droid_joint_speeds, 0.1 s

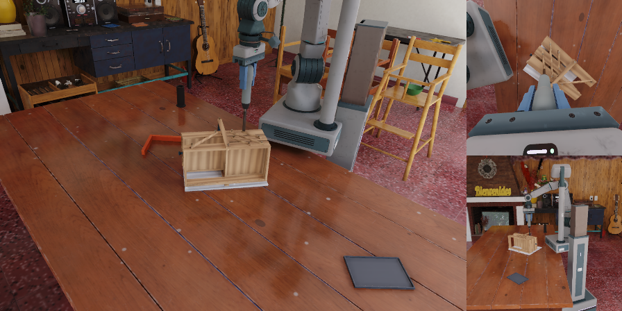R joints -118 8 -45 110 6 65 80, 152 396 328, 0 0 -100, 15 99 0, 35. Torso joints 505. Base. Camera -252 1337 679, 36 -77 -52, -89 -45 4

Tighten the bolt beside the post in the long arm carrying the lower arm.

[-0.01, -0.17, 0.03, -0.27, -0.15, 0.38, 0.12, 1.00, 0.000, 0.000, 0.000, 0.00]
